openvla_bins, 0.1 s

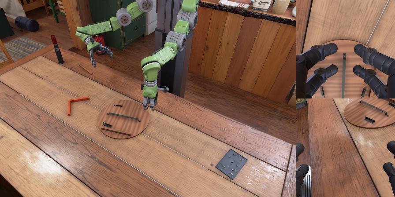R -305 -264 1440, 61 78 -13, -76 53 -37, 120, tips 18 -68 147, 18 68 147, -18 68 147, -18 -68 146. L 14 37 1131, 1 74 67, -27 65 -71, 23, tips 18 19 146, 18 -20 147, -18 -20 146, -18 20 147. Base. Camera 1710, 0 -74 -68

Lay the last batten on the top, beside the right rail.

117 123 141 125 117 140 242 128 128 128 128 128 128 128 128 128 128 128 128 128 128 128 128 128 128 48 128 128 128 128 128 128 128 128 128 128 128 128 128 128 128
